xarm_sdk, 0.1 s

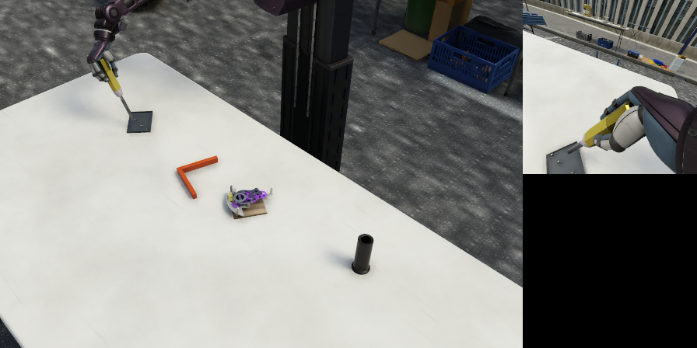R 579 -210 184, -9 44 -89, 98 18 -1, 21, tips 14 12 104, 20 45 105, 6 47 105, -8 36 47, -18 35 42. Base. Camera 1091 1340 1164, -44 -61 -66, -81 58 1
arm.set_servo_cartesian([579.2, -209.7, 183.5, -179.3, -26.7, 100.1])
arm.set_gripper_position(225)
arm.move_thumb(13.6, 12.1, 104.3)
arm.move_index(19.9, 45.1, 105.4)
arm.move_middle(5.9, 46.9, 105.2)
arm.move_ring(-8.3, 36.1, 47.3)
arm.move_little(-18.1, 35.1, 42.4)
base.move(0.0, 0.0, 0.0)

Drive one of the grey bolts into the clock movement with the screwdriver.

arm.set_servo_cartesian([582.0, -204.4, 188.4, -181.1, -24.2, 105.4])
arm.set_gripper_position(67)
arm.move_thumb(13.9, 24.7, 102.4)
arm.move_index(19.2, 39.9, 104.0)
arm.move_middle(4.8, 39.1, 101.0)
arm.move_ring(-8.4, 36.1, 47.1)
arm.move_little(-17.7, 34.4, 43.2)
